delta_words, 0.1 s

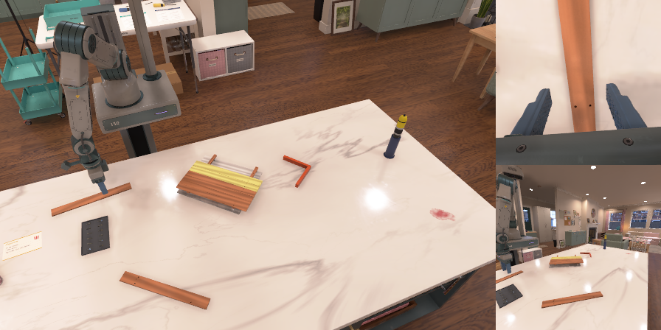R -591 989 889, 0 100 0, -46 0 89, 61. Base. Camera 1047, -1 70 71, 100 1 0

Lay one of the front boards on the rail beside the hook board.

R down 3 close 4 B500500500
